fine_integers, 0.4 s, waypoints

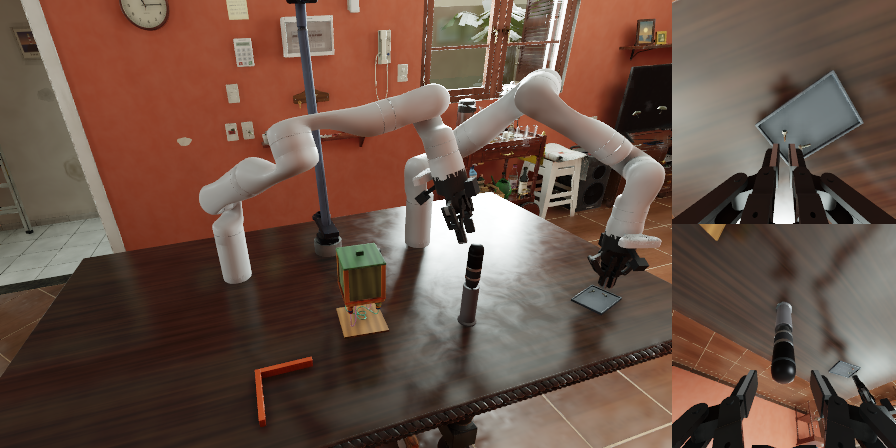R 470 233 262, 28 23 -93, -64 77 0, 58. L 525 672 53, 1 0 -100, -32 -95 0, 10. Camera 1140 -254 665, -87 22 -43, 27 96 -5
47047,23345,26206,-9516,26185,1724,5790,52463,67176,5315,30986,-5071,86,1000

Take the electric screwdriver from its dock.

47399,23652,25262,-9480,26157,1806,5791,52466,67156,5338,30984,-5077,87,1000
